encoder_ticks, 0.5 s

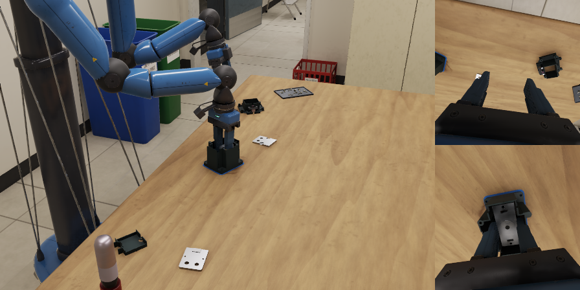R joints -34 24 67 0 -91 -32, 493 61 68, -1 -2 -100, -91 41 0, 35. L joints 29 -9 126 8 -104 -27, 385 353 174, 27 0 -96, 1 100 0, 66. Torso joints 737. Base. Camera 982 -1131 737, -35 82 -46, 92 39 -2
1662,2320,2808,2046,1012,1684,35,2377,1950,3481,2136,865,1746,66,737,0,0,2048

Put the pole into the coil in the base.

1662,2321,2808,2046,1012,1684,0,2377,1950,3481,2136,864,1746,66,737,0,0,2048
